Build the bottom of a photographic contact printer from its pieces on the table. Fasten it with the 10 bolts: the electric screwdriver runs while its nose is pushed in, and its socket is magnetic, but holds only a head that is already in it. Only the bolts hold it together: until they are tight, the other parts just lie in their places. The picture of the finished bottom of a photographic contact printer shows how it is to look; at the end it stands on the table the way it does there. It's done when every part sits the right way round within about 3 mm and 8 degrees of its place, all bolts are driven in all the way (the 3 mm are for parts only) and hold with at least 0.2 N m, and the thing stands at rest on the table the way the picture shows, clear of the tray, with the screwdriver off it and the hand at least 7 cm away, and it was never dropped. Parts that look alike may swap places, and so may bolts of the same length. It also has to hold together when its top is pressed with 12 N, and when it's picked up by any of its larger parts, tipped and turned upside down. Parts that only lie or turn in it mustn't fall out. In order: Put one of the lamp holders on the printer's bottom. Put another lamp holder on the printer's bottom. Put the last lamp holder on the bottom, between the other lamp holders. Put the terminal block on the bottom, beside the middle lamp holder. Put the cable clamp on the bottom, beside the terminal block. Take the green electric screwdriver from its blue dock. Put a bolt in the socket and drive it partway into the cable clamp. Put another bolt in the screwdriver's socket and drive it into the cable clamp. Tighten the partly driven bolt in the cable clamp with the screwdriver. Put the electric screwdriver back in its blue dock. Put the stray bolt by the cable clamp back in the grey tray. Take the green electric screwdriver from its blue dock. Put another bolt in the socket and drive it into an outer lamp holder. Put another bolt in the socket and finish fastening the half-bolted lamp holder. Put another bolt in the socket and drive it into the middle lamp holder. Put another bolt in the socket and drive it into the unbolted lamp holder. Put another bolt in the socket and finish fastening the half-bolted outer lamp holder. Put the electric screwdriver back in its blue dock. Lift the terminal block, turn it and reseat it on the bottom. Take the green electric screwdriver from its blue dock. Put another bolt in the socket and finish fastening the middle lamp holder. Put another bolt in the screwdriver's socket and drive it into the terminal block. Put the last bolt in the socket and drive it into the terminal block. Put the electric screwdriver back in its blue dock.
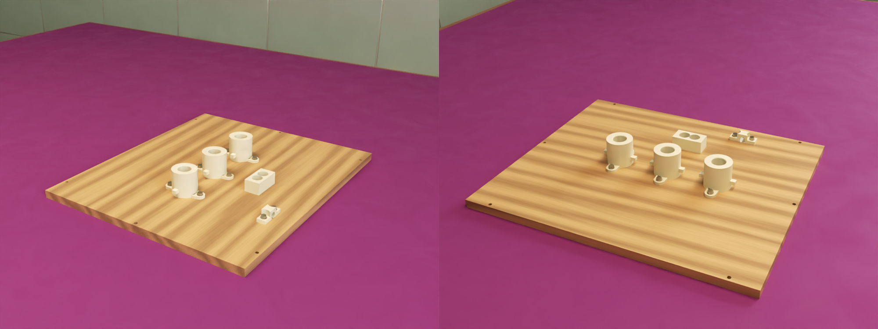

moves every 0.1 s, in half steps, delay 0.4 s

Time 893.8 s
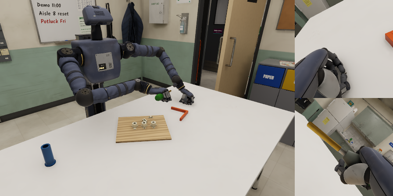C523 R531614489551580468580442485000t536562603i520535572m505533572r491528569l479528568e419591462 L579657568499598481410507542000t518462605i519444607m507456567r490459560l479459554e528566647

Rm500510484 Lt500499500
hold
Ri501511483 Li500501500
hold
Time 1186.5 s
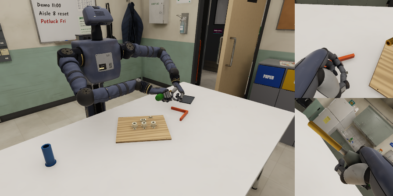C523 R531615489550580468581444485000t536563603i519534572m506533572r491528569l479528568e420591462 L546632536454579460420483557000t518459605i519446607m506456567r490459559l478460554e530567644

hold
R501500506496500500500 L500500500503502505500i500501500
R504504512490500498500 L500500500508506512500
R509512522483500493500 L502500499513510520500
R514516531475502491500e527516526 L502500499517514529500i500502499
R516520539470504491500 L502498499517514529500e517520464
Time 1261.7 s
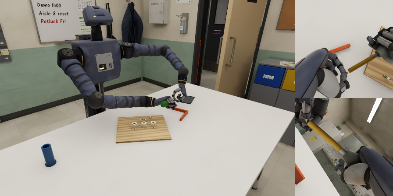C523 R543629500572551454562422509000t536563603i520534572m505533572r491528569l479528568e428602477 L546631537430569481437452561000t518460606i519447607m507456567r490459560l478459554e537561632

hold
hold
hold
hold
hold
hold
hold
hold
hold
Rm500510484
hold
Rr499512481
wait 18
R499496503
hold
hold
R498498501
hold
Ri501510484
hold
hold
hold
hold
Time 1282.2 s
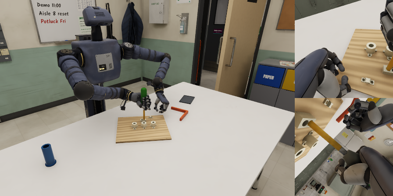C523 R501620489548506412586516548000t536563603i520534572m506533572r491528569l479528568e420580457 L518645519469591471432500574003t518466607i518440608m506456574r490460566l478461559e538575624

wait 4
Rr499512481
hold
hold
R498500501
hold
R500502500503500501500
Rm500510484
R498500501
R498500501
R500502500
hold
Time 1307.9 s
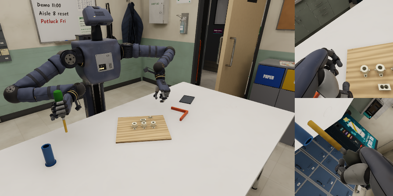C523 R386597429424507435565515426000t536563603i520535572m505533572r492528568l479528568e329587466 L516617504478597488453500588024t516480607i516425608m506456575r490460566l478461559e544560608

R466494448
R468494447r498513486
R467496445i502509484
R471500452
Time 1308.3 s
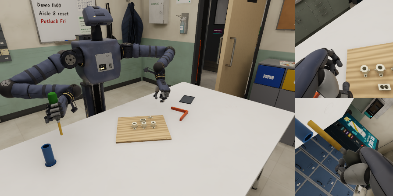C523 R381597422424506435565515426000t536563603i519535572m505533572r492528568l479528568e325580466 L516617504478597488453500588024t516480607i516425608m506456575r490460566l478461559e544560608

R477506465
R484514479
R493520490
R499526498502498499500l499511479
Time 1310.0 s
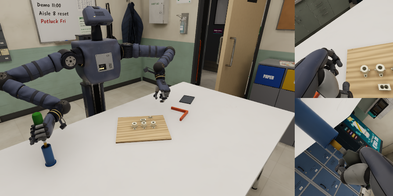C523 R371613406424507435565516426000t536563603i520535572m506533572r491528568l479528567e321570467 L516617504478597488453500588024t516480607i516425608m506456575r490460566l478461559e544560608

Rl499511479
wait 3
Rr498513487
R500502500
R500508500
R501518502
R501524502
R501528502
R501528502r499512485
R499524503
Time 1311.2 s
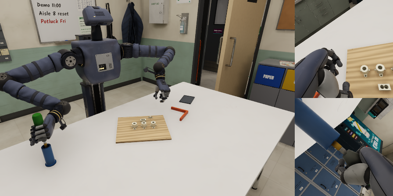C523 R371614406424507435565516426000t536563603i520535572m506533572r491529570l479528568e321571467 L516617504478597488453500588024t516480607i516425608m506456575r490460566l478461559e544560608

R499518503
R501514502
R501508502r498512484
R501504502m500509483
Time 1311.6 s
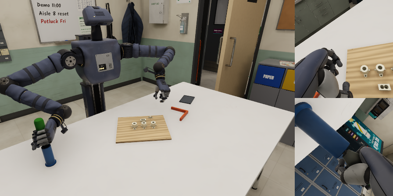C523 R371621406424507435565516426000t536563603i520535572m506533572r491529570l479528567e322577468 L516617504478597488453500588024t516480607i516425608m506456575r490460566l478461559e544560608

hold
R499500503502498499500
hold
Rr499512484
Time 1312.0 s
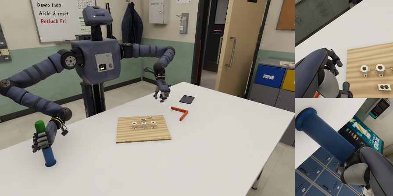C523 R371623406424507435565515426000t536563603i520535572m506533572r491529569l479528567e322579469 L516617504478597488453500588024t516480607i516425608m506456575r490460566l478461559e544560608

Ri501505493m500505494r499506491l499508489
Rt499499503i501503500m500505496
Rt499481516i501504526m500506510r499505499l499507490
R499498503t489454523i502528548m499525539r498511526l500503508
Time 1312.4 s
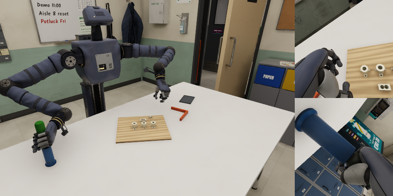C523 R371624406424507435565515426000t536563603i520535572m506533572r491529569l479528567e322579469 L516617504478597488453500588024t516480607i516425608m506456575r490460566l478461559e544560608

Rt483439516i502562547m499552549r497541549l497522533
Rt485447504i501561524m499560537r497564546l494557536
Rt489469497i500540501m499541512r498563522l493565521
Rt494485497i499515496m500524500l496548499
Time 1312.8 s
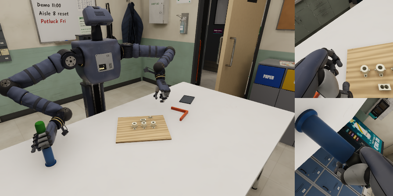C523 R372624406425508435566516426000t536551614i520535589m506537580r490531573l478531571e322579469 L516617504478597488453500588024t516480607i516425608m506456575r490460566l478461559e544560608

Rr500516497l501518494
Rl501507496
R498500501
R503500505
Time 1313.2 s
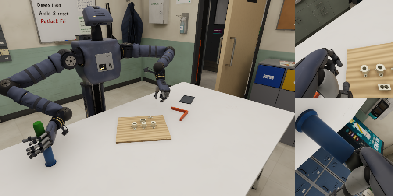C523 R372623406425508435566516426094t518491624i522602625m504597626r487598624l471592608e322579469 L516617504478597488453500588024t516480607i516425608m506456575r490460566l478461559e544560608

R510500511
R522500520
R533500528
R541500535
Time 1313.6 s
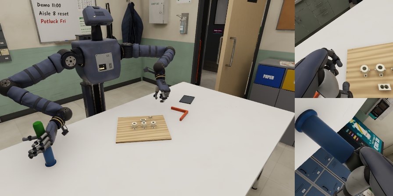C523 R372623406425507435566516426096t515487623i521602625m504606625r487607621l472601604e322579469 L516617504478597488453500588024t516480607i516425608m506456575r490460566l478461559e544560608

R549500542
R553500545
R553500545
R545500540e536548504
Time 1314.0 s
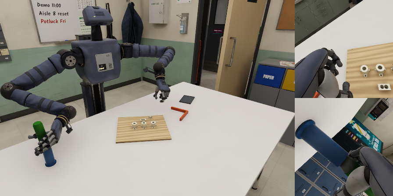C523 R377623411425508435566516426096t515487623i521602625m504606625r487607621l472601604e323584470 L516617504478597488453500588024t516480607i516425608m506456575r490460566l478461559e544560608

R540498533
R528498524
R516500514
R508500507
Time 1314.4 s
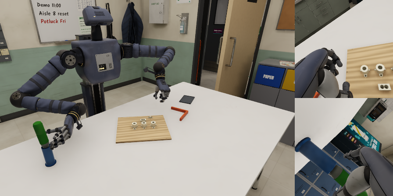C523 R388624420425508435566516426096t515487623i521602625m504606625r487607621l472601604e330597472 L516617505478597488453500588024t516480607i516425608m506456575r490460566l478461559e544560608

hold
hold
hold
hold
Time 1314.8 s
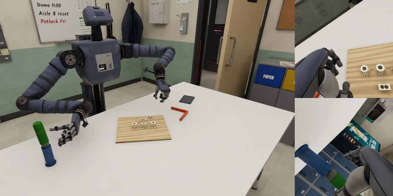C523 R393623425425508434566516426096t515487623i521602625m504606625r487607621l472601604e335603473 L516617505478597488453500588024t516480607i516425608m506456575r490460566l478461559e544560608

hold
hold
hold
hold
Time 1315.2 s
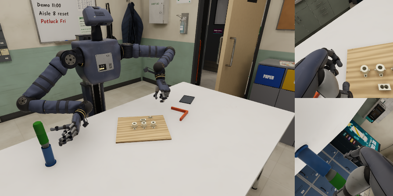C523 R393623425425508434566516426096t515487623i521602625m504606625r487607621l472601604e336604473 L516617504478597488453500588024t516480607i516425608m506456575r490460566l478461559e544560608

hold
hold
hold
hold
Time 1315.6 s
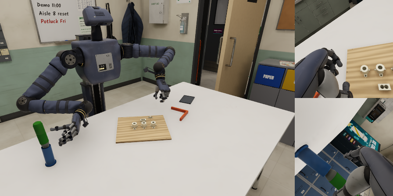C523 R393623425425508434566516426096t515487623i521602625m504606625r487607621l472601604e336604473 L516617505478597488453500588024t516480607i516425608m506456575r490460566l478461559e544560608

done
